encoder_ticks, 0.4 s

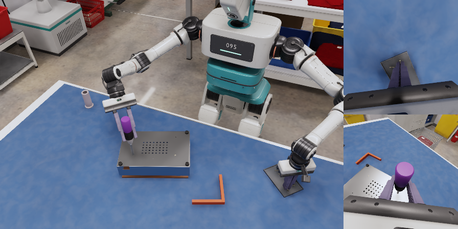R joints 64 34 -33 70 75 -78 -30, 682 -209 223, 46 54 -70, 76 -65 0, 36. L joints 64 62 -74 85 -99 84 58, 471 405 16, -4 -3 -100, 58 -81 0, 2. Torso joints 317. Base. Camera 1268 360 1111, -61 -38 -70, -49 87 -5
2776,2434,1669,2840,2905,1162,1701,36,2782,2755,1208,3019,924,3001,2707,2,317,0,0,2048

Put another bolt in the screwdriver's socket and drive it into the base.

2776,2433,1666,2838,2901,1161,1702,0,2788,2756,1210,3021,927,3011,2708,0,317,0,0,2048
